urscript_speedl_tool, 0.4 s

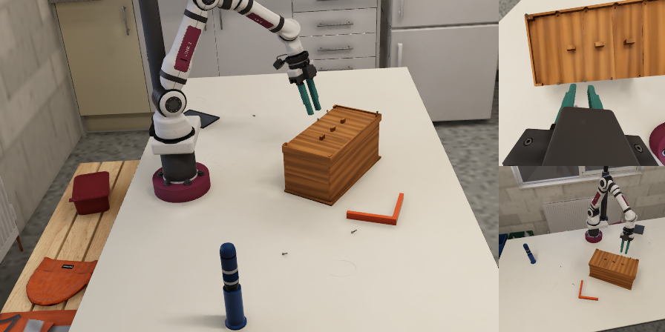R 133 794 1729, 26 95 -15, -72 8 -69, 22. Camera 975, -4 49 87, 100 8 0

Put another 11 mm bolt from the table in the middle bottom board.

speedl(in_tool([-0.174, -0.053, -0.006, 0.41, -0.59, 0.17]), a=5)
rq_move(184)
